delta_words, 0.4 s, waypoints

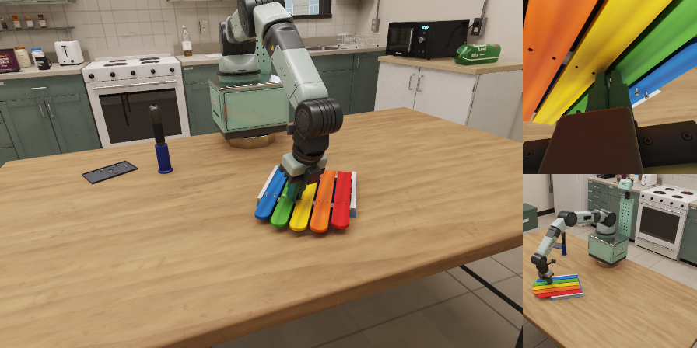R 67 385 687, -18 93 31, -87 0 -49, 6. Camera 431, -2 43 90, 100 4 0

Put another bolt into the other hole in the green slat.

R down 3 tipaway 0 close 6
